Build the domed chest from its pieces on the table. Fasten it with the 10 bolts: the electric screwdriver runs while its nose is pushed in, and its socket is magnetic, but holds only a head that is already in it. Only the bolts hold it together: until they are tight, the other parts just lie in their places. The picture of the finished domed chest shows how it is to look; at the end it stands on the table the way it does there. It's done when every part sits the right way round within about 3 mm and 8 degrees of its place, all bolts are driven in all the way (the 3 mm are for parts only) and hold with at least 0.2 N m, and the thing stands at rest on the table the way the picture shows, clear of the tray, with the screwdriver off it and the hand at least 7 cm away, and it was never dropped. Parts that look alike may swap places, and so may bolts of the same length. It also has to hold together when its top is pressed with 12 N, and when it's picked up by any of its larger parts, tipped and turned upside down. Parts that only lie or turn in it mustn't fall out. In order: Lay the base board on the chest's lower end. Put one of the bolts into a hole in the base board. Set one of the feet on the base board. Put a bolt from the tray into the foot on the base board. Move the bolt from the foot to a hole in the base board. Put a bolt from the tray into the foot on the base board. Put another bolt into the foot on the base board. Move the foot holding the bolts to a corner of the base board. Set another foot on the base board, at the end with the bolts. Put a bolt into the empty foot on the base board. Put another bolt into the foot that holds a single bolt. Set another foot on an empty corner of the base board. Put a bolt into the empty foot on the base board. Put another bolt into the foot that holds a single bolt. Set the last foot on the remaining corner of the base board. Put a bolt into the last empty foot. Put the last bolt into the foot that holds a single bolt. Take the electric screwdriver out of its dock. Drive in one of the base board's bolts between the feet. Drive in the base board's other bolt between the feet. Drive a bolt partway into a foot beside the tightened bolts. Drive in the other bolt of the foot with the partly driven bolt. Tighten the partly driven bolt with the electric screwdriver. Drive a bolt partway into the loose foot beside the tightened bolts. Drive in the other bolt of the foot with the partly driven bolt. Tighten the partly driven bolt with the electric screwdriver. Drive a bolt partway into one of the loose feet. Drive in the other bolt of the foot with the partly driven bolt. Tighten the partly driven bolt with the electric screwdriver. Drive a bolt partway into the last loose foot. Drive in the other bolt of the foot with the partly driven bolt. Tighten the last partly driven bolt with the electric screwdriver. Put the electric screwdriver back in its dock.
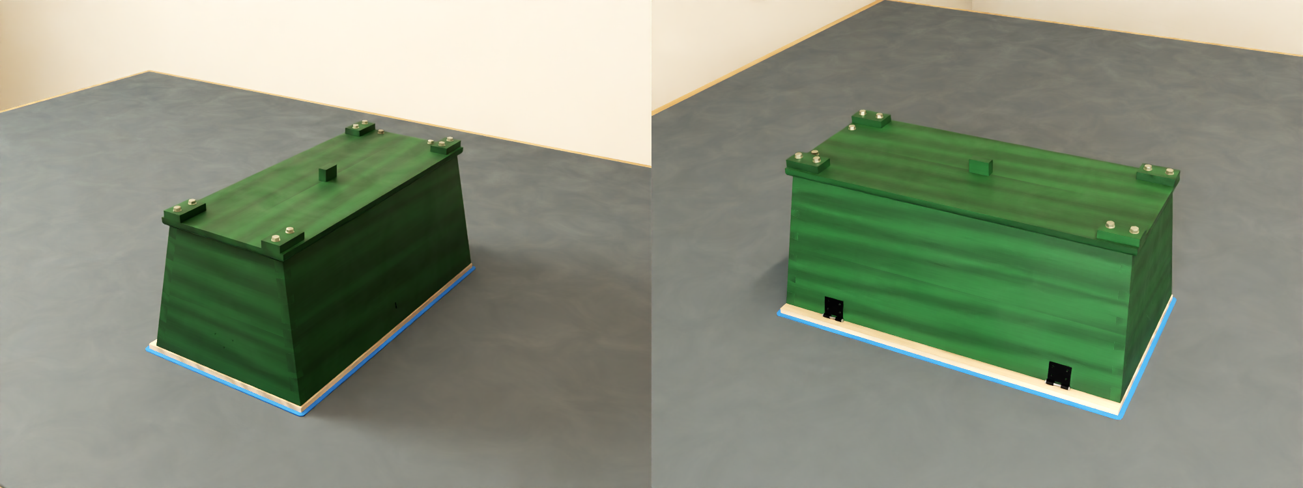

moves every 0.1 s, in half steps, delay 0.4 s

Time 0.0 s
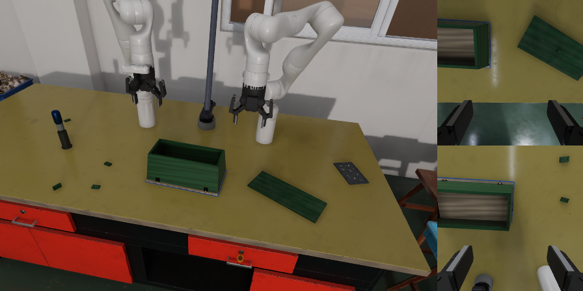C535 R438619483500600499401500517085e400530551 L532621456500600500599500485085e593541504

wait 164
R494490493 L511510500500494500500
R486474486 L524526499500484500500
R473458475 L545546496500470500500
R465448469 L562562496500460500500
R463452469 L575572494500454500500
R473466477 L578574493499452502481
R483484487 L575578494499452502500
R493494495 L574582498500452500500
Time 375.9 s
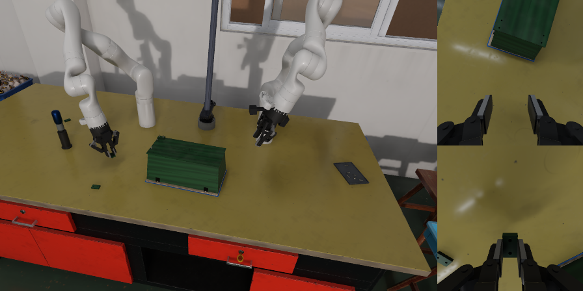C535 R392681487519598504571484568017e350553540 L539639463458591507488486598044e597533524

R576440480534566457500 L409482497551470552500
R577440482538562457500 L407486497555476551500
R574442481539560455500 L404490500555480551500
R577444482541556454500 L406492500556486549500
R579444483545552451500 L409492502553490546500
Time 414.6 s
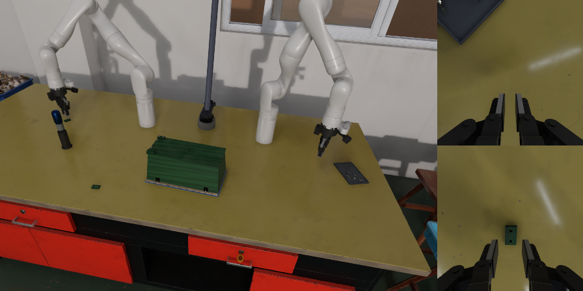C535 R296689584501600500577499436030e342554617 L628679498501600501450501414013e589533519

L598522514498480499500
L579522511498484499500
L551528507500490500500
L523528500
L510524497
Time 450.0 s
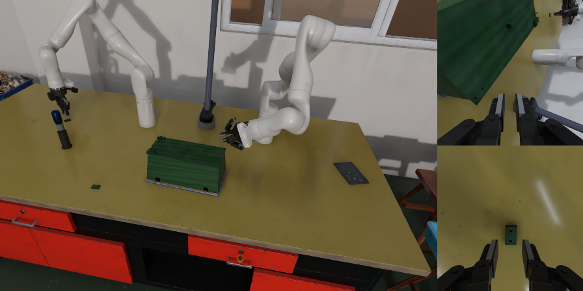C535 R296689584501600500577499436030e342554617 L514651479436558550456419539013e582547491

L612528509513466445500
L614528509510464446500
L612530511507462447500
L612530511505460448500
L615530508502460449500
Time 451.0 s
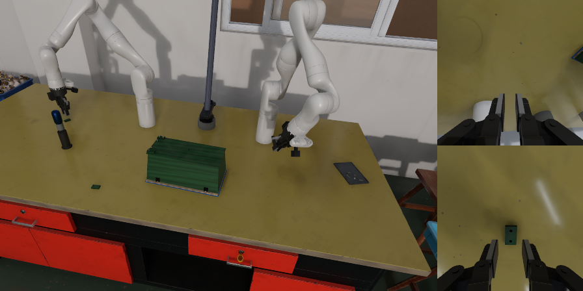C535 R296689584501600500577500436030e342554617 L573667485476589539405488470013e577537506

L616530504488452465500
L616528504485450471500
L616528506484450475500
L616528506483450478500
L611530506481448482500
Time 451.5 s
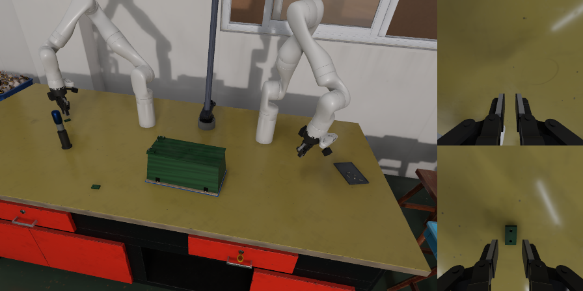C535 R296689584501600500577500436030e342554617 L603674488495596529427517434013e576537506

L614530505482446487500
L614530503479446492500
L612530504480446497500
L604530503480448503500
L579530500483458504500
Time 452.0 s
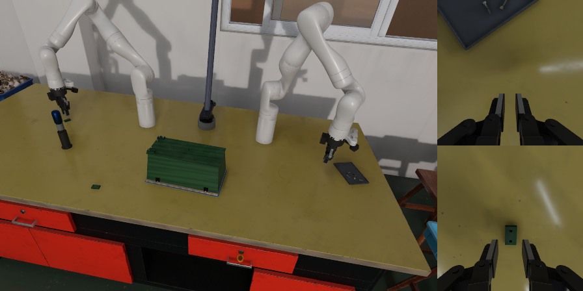C535 R296689584501600500577499436030e342554617 L633681490505599516470517406013e585540502

L550530498489474502500
L519528495493488502500
L509522499
L502514501
L498512499
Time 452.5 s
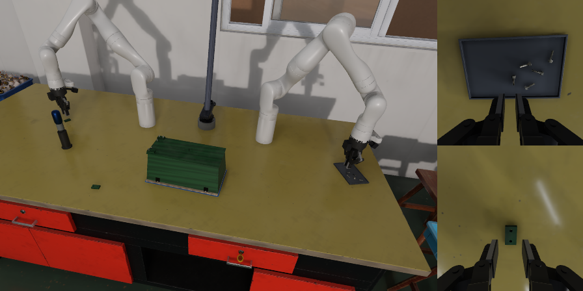C535 R296689584501600500577499436030e342554617 L659689492502600502516502401013e608548500

hold
hold
hold
hold
hold
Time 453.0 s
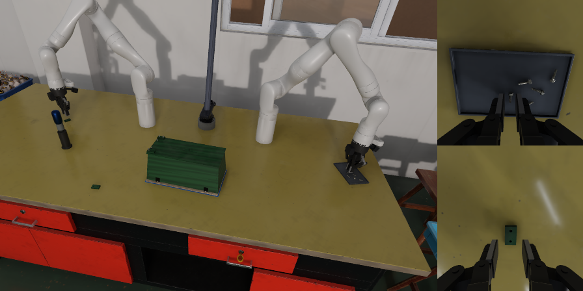C535 R296689584501600500577500436030e342554617 L662695492501600499521499402013e613551500

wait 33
L500502500500504500500
L501506498500514500500
L501510498500516500500
L500510500
L502508501
L504508501
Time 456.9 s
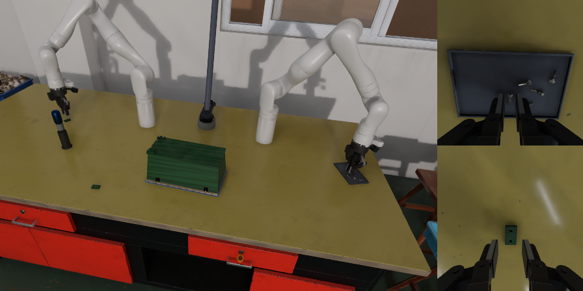C535 R296689584501600500577500436030e342554617 L662695491501600499519499402013e613551500

L507508498
L508506501
L506502500
L504502501
hold
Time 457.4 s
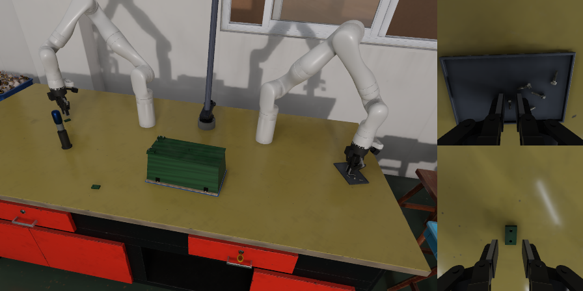C535 R296689584501600500577500436030e342554617 L663697491501600499513499401013e616553500

L500502500500500500487
hold
hold
hold
hold
hold
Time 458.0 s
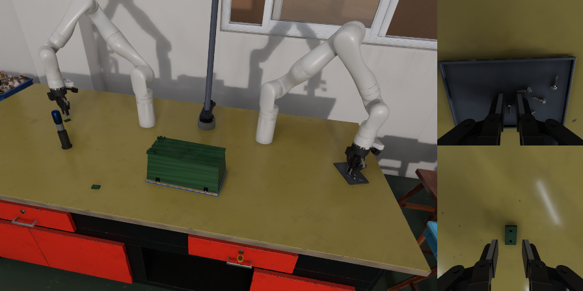C535 R296689584501600500577500436030e342554617 L664698491501600499513499401013e616553500

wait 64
L498492499
L494474500500502500500
L475460497501512498500
L443460498504528495500
L412468496507540494500
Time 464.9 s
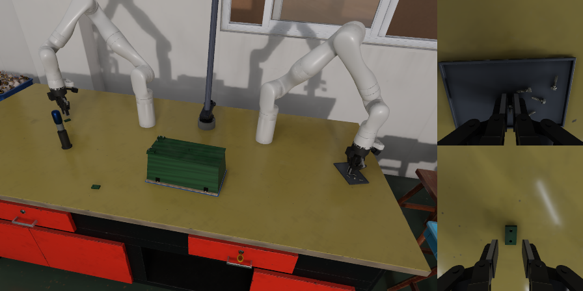C535 R296689584501600500577500436030e342554617 L664698491501600499513499401006e616553500

L397470495508546495500
L393472495509548499500
L391470495508550501500
L391470493509550505500
L391470488508550507500
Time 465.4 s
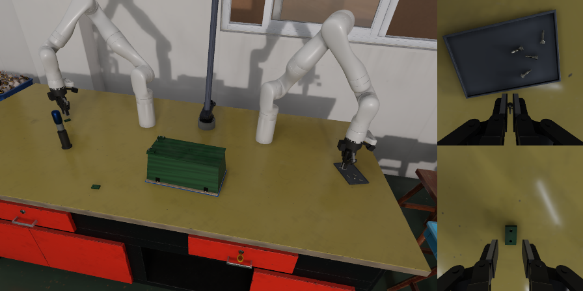C535 R296689584501600500577500436030e342554617 L648688490504600502488502401006e600543504

L392470486506550511500
L392472486506552513500
L392472491508552514500
L389472494507552515500
L390472492504552519500
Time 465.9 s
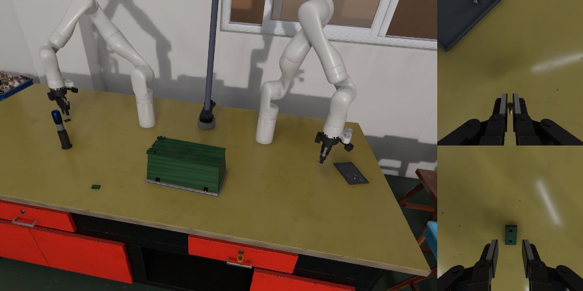C535 R296689584501600500577500436030e342554617 L622681488503600506449506414006e585536510

L390472490502554522500
L391470488501554524500
L391470488501552526500
L390472490499552530500
L390474490499552532500
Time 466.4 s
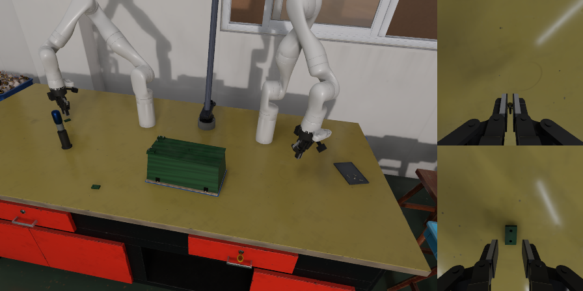C535 R296689584501600500577500436030e342554617 L593674485494599511415501448006e576531518

L389472488496552533500
L388470489493552534500
L389470488493552536500
L392472486492552538500
L391474484489550539500
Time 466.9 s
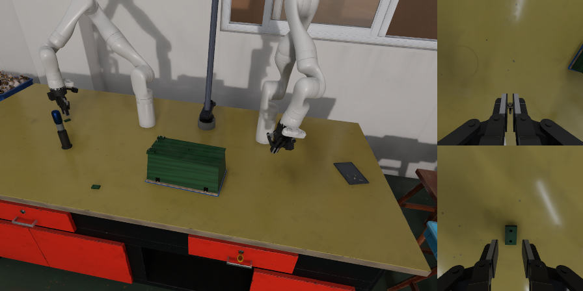C535 R296689584501600500577500436030e342554617 L564666482478596517402479494006e575530522

L390476486487550540500
L387476487486548542500
L390478486484548543500
L388480485484546543500
L386484484481546544500
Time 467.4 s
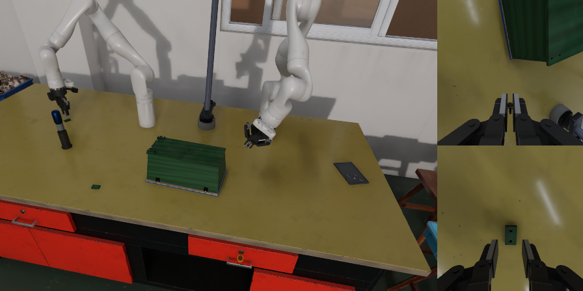C535 R296689584501600500577500436030e342554617 L535659480460588525421453540006e575532517

L386486484481544544500
L387488482478542545500
L386492484477540545500
L385496486477540545500
L385498486477538545500
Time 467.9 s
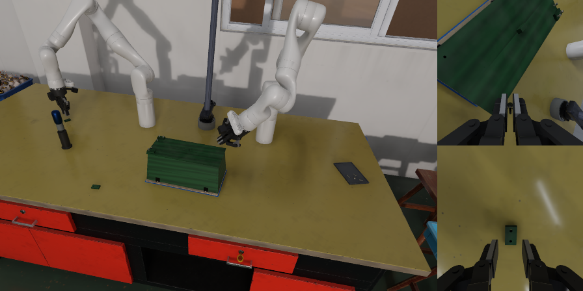C535 R296689584501600500577500436030e342554617 L505653477443575534467442574006e577538504

L389502483476538546500
L388504485474536546500
L389502483475534544500e461586427
L388500485477532543500
L395502483478530541500
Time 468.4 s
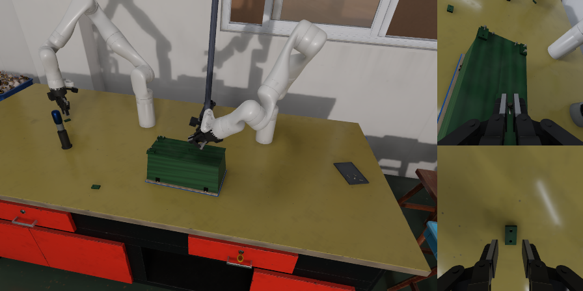C535 R296689584501600500577500436030e342554617 L475651475432559544519456588006e575552484

L412508490481522533500
L438514495486514525500
L463518501492506514500
L482522502498502506500
L492518503
